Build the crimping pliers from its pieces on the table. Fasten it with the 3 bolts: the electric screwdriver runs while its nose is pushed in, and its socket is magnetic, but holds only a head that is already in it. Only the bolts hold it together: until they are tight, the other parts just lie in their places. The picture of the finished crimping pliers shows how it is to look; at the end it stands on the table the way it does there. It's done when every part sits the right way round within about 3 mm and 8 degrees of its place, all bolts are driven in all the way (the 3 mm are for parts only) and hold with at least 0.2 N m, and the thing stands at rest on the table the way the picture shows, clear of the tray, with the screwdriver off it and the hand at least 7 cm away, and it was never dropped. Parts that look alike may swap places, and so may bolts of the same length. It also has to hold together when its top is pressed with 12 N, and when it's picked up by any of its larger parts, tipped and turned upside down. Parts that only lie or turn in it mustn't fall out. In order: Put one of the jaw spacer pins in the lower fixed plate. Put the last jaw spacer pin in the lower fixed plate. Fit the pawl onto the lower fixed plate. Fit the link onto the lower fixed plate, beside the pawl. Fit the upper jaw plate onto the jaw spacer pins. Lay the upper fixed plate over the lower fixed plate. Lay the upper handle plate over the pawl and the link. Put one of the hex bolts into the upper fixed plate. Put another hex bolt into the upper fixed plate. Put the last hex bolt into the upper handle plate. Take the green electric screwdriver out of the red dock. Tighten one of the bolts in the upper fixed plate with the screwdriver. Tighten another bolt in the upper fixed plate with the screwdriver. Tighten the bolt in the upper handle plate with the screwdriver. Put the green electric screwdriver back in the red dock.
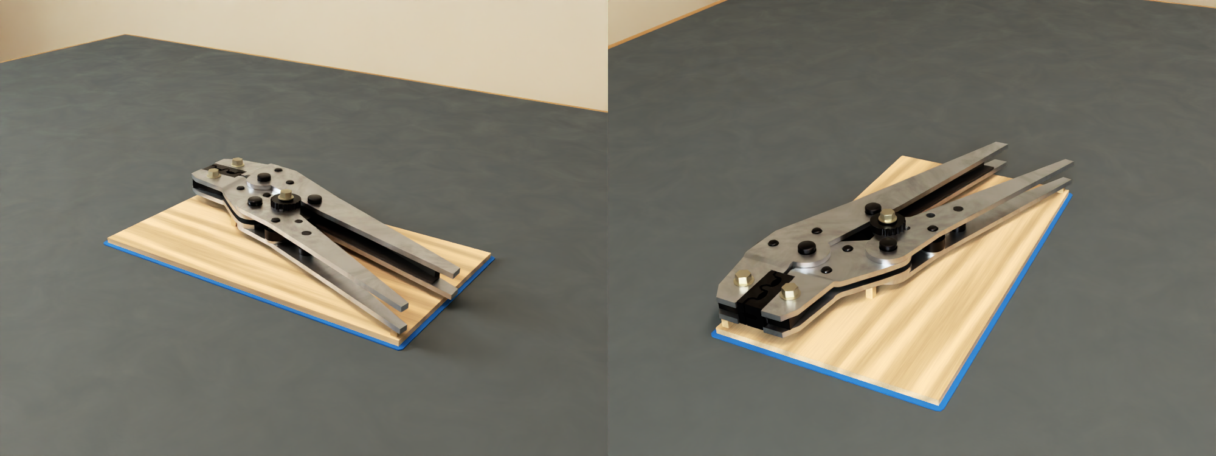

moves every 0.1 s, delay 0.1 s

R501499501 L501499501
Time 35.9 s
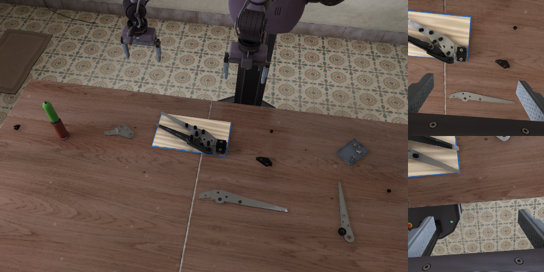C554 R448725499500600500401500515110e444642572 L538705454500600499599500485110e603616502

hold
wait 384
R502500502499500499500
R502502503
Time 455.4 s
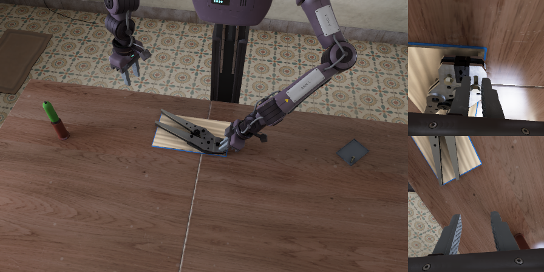C554 R444712458500600500448500415038e406633520 L523782438450586508482499402014e616694470

L503502502
L503502503
L502502503
L501502503
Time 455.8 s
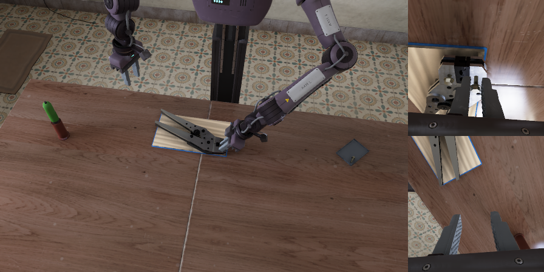C554 R444712458500600500448500415038e406633520 L523783438450586508482498402014e617694470

L500502502
hold
L501500501
L502500501
L502500501
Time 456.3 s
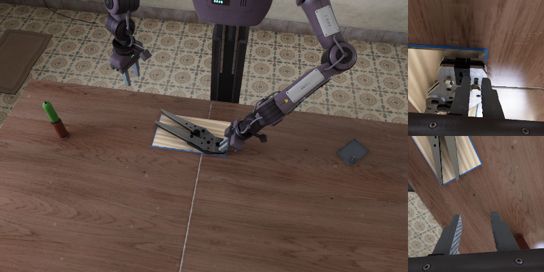C554 R444712458500600500448500415038e406633520 L523783438450586508482499402014e616694470

hold
hold
L502500501
Le495527517
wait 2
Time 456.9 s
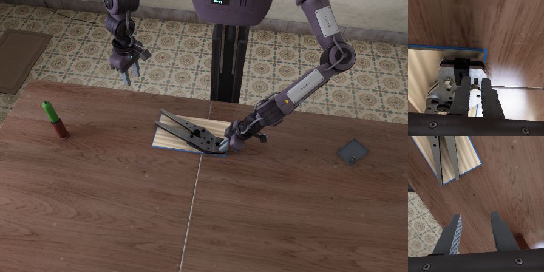C554 R444712458500600500448500415038e406633520 L523784438450586508482499402014e615701474

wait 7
L502499501500500500514
L501499500500500500506
L500499500
L500498500
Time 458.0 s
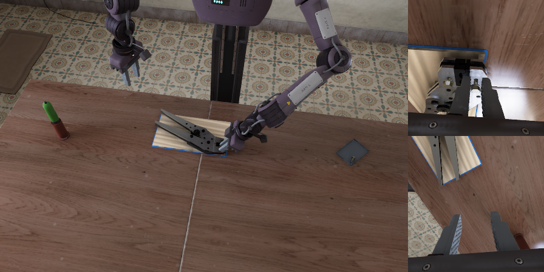C554 R444712458500600500448500415038e406633520 L523784438450586508482499402016e615701474

L500496500
L501493501
L502490501
L503485501
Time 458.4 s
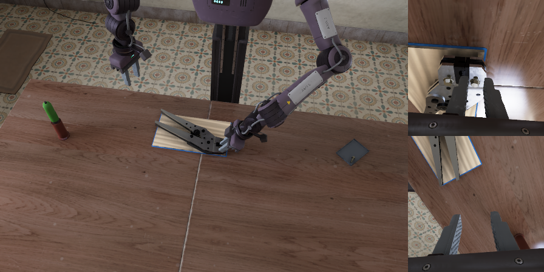C554 R444712458500600500448500415038e406633520 L523782438450586508482499402020e616700474

L504481501
L504480501
L504481500
L502484500
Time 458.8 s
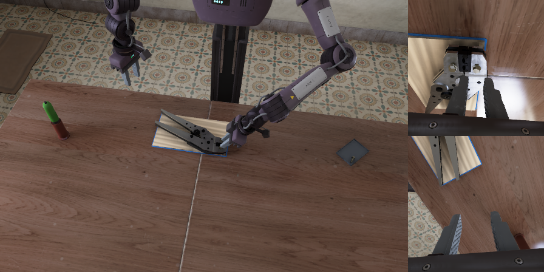C554 R444712458500600500448500415038e406633520 L524774438450586508482499402020e619698474

L501490501
L501495501
hold
hold
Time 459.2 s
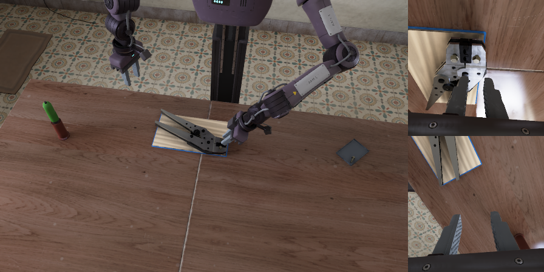C554 R444712458500600500448500415038e406633520 L524770438450586508482499402020e620697473

hold
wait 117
B496502500
B485506500
B471512500
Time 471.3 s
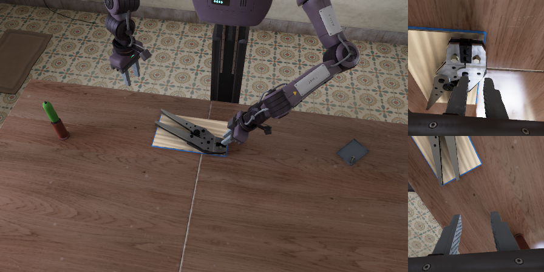C554 R445712460500600501448501415038e408633523 L525771440450586509482499402020e621697476

B460517500
B454520500
B454520500
B461517500
